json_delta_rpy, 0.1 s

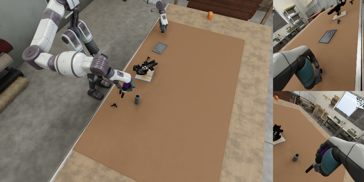R 719 -559 1092, 0 0 -100, 91 42 0, 25, tips 22 38 152, 33 83 154, 9 83 153. L 622 494 782, 0 0 -100, -75 66 0, 0, tips 24 -46 132, 27 -69 135, 9 -56 79. Base. Camera 1089 -1178 2033, -25 54 -80, 91 42 0

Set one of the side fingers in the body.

{"right": {"grip": 0.08}, "left": {"position": {"x": -0.5, "y": -0.3, "z": 5.0}}}
